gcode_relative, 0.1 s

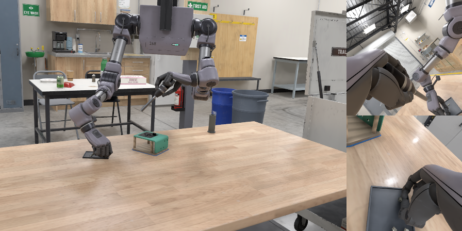R 535 -231 1, -9 2 -100, 43 90 -2, 0, tips 15 40 108, 21 52 109, 5 43 71, -11 40 63, -27 38 57. L 480 14 309, 14 -68 -72, 3 73 -68, 25, tips 15 -28 124, 22 -68 125, 5 -68 125, -12 -43 56, -28 -40 51. Base. Camera 1995 95 560, -97 -1 -23, -3 100 6

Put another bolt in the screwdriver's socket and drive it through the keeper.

T1 G91 G1 X-0.2 Y-0.1 Z4.0
T1 M100 (ring) 0.0 0.6 -1.1
T1 M100 (little) 0.0 0.0 -1.2
T2 G91 G1 X0.0 Y0.0 Z0.0 A0.0 B0.0 C0.0 S10.3
